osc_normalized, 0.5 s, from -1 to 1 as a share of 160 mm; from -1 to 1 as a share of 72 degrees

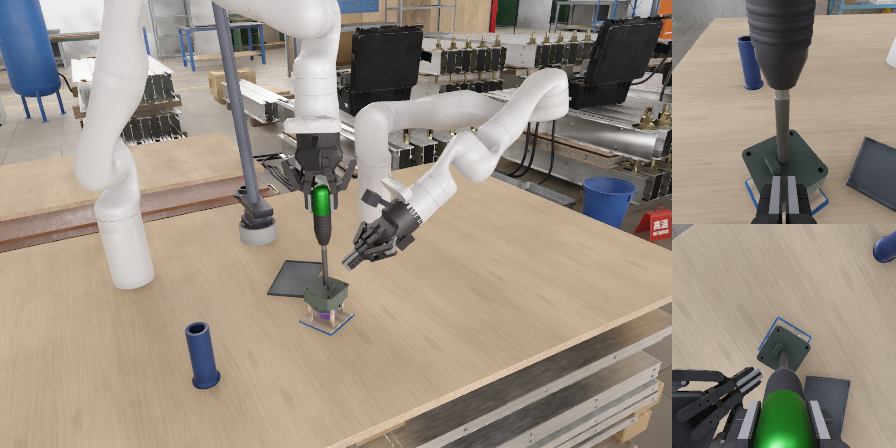R 425 5 264, 1 0 -100, -52 -86 0, 32. L 430 67 124, -5 -84 -54, -100 7 -1, 2. Camera 1184 -330 605, -82 39 -43, 45 89 -3

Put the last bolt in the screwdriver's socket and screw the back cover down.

[0.005, -0.002, -0.011, 0.000, 0.000, 0.000, 0.99, 0.000, 0.000, 0.000, 0.000, 0.000, 0.000, 0.86]
